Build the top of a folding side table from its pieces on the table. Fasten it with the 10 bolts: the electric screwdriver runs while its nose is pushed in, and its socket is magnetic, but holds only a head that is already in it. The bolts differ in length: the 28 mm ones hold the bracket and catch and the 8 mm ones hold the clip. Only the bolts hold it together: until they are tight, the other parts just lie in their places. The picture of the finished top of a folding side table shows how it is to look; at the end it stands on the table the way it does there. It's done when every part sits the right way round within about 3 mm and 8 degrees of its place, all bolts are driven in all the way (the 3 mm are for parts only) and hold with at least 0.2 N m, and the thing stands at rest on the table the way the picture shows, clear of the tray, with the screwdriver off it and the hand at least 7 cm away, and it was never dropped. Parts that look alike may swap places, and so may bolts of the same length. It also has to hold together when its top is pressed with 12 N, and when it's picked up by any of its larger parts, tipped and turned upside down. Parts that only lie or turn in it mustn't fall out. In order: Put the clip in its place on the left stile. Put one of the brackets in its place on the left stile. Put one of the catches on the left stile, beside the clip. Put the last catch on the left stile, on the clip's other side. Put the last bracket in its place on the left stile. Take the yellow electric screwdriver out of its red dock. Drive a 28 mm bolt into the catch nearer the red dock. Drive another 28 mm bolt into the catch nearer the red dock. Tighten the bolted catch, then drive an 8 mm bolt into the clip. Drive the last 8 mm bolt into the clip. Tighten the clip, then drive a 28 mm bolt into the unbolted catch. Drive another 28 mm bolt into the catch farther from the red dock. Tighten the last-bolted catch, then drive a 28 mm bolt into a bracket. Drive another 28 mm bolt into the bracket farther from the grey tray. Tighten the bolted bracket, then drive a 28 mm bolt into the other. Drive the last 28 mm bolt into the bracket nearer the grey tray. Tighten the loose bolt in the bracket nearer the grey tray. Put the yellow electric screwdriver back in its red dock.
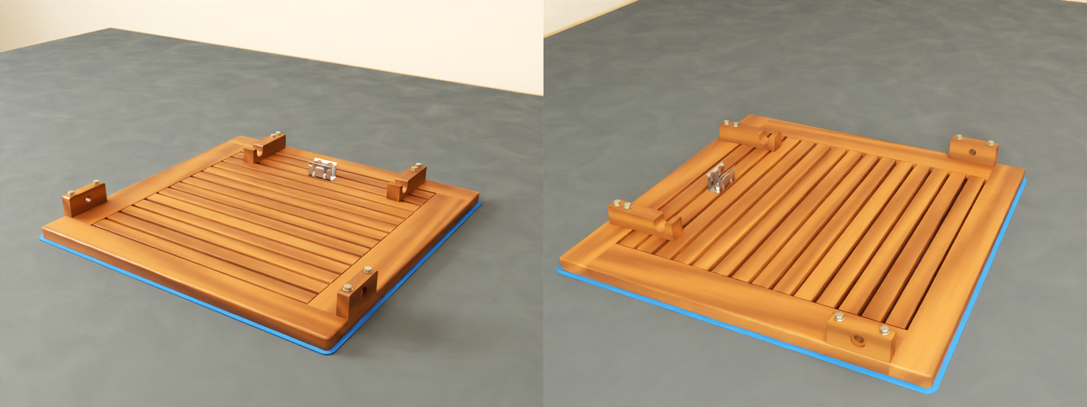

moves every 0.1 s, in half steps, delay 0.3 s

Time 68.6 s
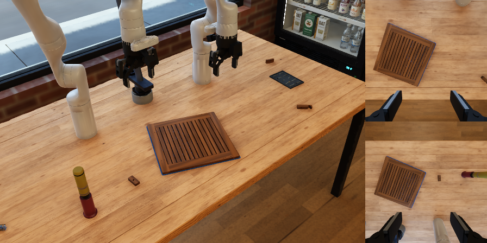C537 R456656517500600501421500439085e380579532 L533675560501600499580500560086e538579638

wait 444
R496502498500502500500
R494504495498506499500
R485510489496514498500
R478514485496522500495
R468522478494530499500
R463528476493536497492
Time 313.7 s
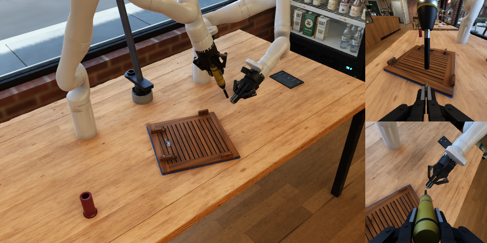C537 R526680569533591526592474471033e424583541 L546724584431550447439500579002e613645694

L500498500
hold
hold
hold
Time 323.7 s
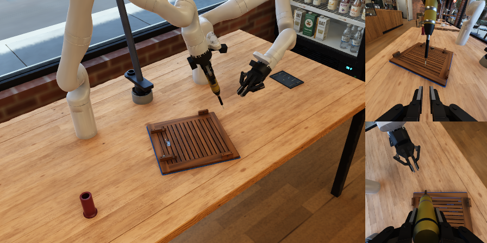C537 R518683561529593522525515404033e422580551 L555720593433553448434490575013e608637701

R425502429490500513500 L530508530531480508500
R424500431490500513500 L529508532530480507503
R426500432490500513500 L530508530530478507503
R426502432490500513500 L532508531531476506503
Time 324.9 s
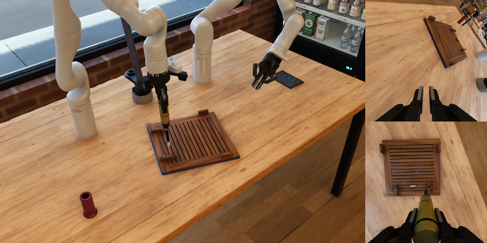C537 R473686520503600501523500403033e406575552 L575725613446573459417446514012e592609694

R496514498499500502500 L530508530525472503500
R500506500e502502492 L530508530526472501500
L531508532526472501500
L530506534523472502503
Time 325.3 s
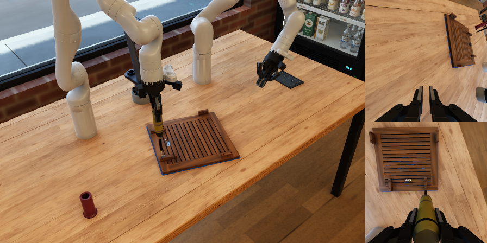C537 R469691516501600499523499403033e406576551 L580727619451579463418444490012e588604690

L530506534523470502500
L528506533524470500500
L529504532522470500496
L531504532522470500500
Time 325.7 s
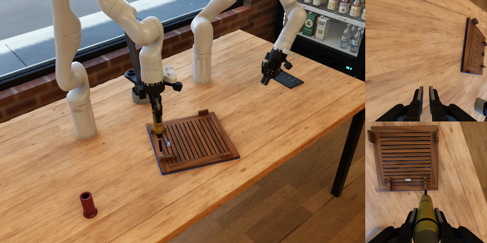C537 R469692516501600499524499403033e406576550 L587728627457584468425447460012e584599686

L531504532521468499500
L532502531521468499500
L534500532521468499500
R500500500 L533502529519468498500
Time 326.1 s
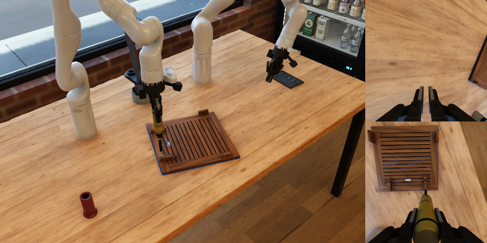C537 R469692516501600499524499403033e406576550 L593729634463589473437455437011e581596682

L534502532519468498500
L531504532519466498500
L532502531517466497500
L529500532518466495500
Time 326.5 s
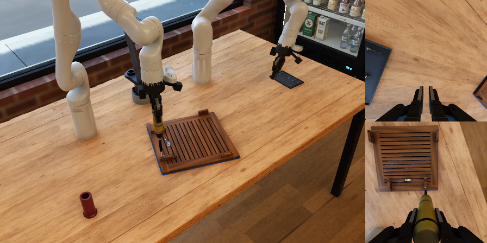C537 R469692516501600499524499403033e406576550 L600730640470593477454465418011e578593678

L529498532518466495500
L527498531516466494500
L527502531516464494500
L528504529514464493500
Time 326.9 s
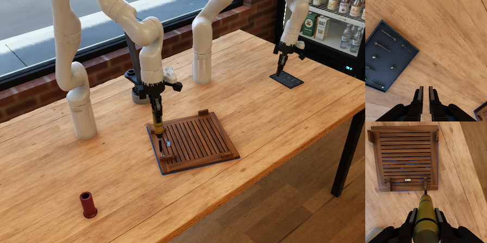C537 R469692516501600499524499403033e406576550 L607730647477596483476477406011e577592674

L530508530513466495500
L531512532514466493500
L530514530512464493500
L526516528511464492500
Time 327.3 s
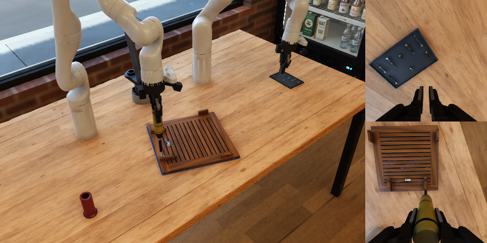C537 R469692516501600499524499403033e406576550 L611730652484598487498487401011e575590670

L525520527511464492500
L521524526511466492500
L522526524511470492500
L517526519508476493500
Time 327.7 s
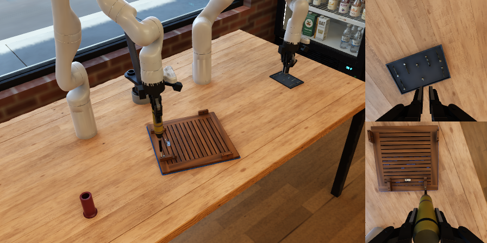C537 R469692516501600499524499403033e406576550 L618733659492599493526495404011e576591666

L512526512505484494500
L505522509504490497500
L501518503
L500510500
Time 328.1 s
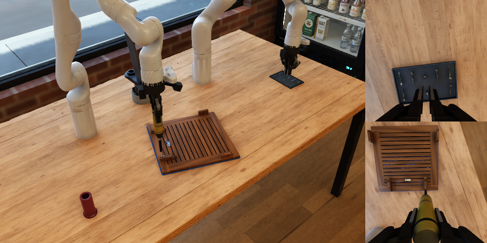C537 R469692516501600499524499403033e406576550 L622739664498600498545499411011e579593662

hold
hold
hold
hold
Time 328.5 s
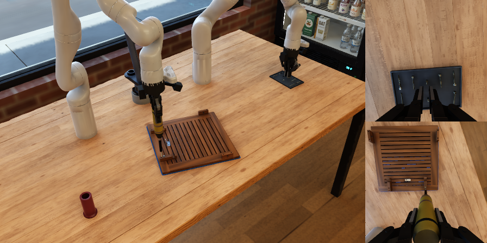C537 R469692516501600499524499403033e406576550 L623742664498600499548500412011e581595661

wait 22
L501502498500498500500
R497500501 L503504499
R497502501 L503510499500496500500
R497502501 L503512499498496499500
R500504500 L501514498
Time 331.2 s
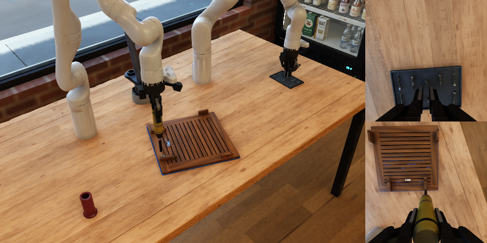C537 R469692516501600499524499403033e406576550 L623742664499600499548500412011e581595661

R500504500 L500510500500498500500
R500504500 L500508500
R500502500 L500506500
R500502500
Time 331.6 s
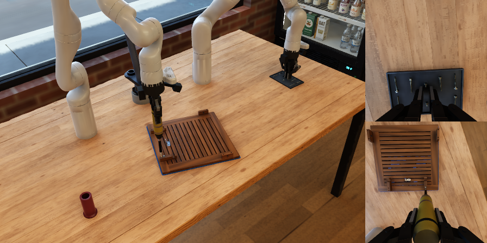C537 R468694516501600499524499403033e406576550 L623745664499600498550499413011e583597661

hold
hold
hold
hold
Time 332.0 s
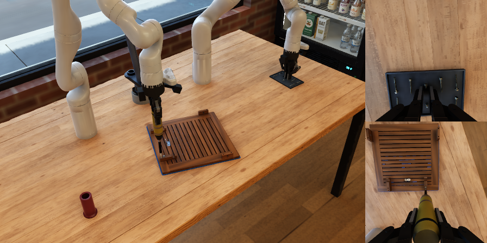C537 R468694516501600499524499403033e407576550 L623745664499600499550499414011e583597661

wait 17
L500504500500500500489
R500502500
R500506500 L501504498
R502512501
R502514501 L499502497
R499514502
R498512499 L499504497
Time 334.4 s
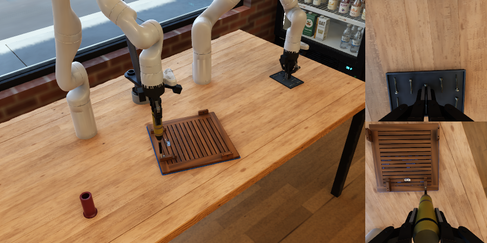C537 R468695516501600499524499403033e407576549 L623745664499600499550500414002e583597660

R498508499
R500504500 L498502499
R500502500 L498504499
hold
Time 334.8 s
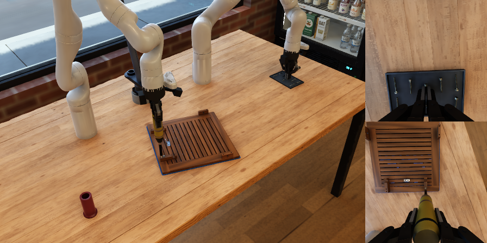C537 R468698516501600499524499403033e409577548 L623745664499600499550499414002e583597660

R500500500 L498498499
L498492499
L500478500
L503468499
